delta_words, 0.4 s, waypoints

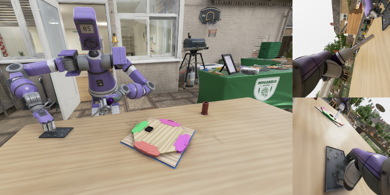R -575 455 661, 1 100 -8, 84 -5 -55, 2, tips 17 35 106, 18 60 108, 6 43 74, -10 40 66. L -221 325 608, 11 55 -83, 70 55 46, 0, tips 36 -65 102, 20 -36 71, 6 -35 70, -9 -31 66. Base. Camera 464, -1 36 93, 100 3 0

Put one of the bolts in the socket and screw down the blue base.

R right 3 down 7 away 4 cw 1 open 1t500501500i500500500m500500500r500500499 L up 1 tipaway 0t498491495i502492484m499490486r500488486 B500500500
